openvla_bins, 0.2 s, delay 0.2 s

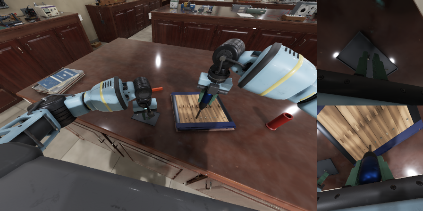R 211 -22 480, -1 65 76, 93 28 -23, 35. L -66 65 584, 0 64 77, -98 14 -12, 13. Base. Head 12 50. Camera 522, 0 -65 -76

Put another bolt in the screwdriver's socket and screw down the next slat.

128 126 126 128 127 126 58 128 132 135 128 128 128 22 128 128 128 128 128
